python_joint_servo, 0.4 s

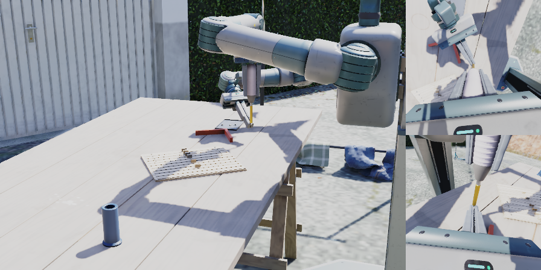R joints 58 47 -66 91 128 -91 90, 481 -172 71, -56 66 -50, 76 65 0, 2. L joints 101 -3 -88 95 -80 90 33, 472 -160 198, 0 -1 -100, -92 -40 1, 35. Torso joints 618. Base. Camera -41 1696 618, 34 -89 -29, -94 -35 -2
right.servo_j([1.008, 0.818, -1.151, 1.590, 2.240, -1.580, 1.563])
right.gripper.move(0.002)
left.servo_j([1.755, -0.060, -1.540, 1.665, -1.388, 1.568, 0.568])
left.gripper.move(0.035)
torso.move(0.618)
base.move(0.000, 0.000, 0.000)

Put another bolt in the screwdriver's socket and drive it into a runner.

right.servo_j([1.003, 0.819, -1.149, 1.592, 2.243, -1.575, 1.554])
right.gripper.move(0.000)
left.servo_j([1.768, -0.060, -1.530, 1.667, -1.381, 1.576, 0.572])
left.gripper.move(0.000)
